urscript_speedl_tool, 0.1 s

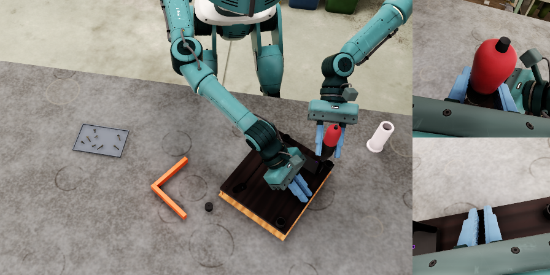R 263 1004 467, 60 65 -46, -60 -1 -80, 11. L 298 871 518, -12 52 -84, -99 3 15, 34. Base. Camera 1830, 0 84 54, 100 0 0

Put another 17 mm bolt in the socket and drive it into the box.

speedl(in_tool([0.000, 0.000, 0.000, 0.00, 0.00, 0.00]), a=5) # right
rq_move(230) # right
speedl(in_tool([0.000, 0.000, 0.000, 0.00, 0.00, 0.00]), a=5) # left
rq_move(233) # left
set_base([0.000, 0.000, 0.00])
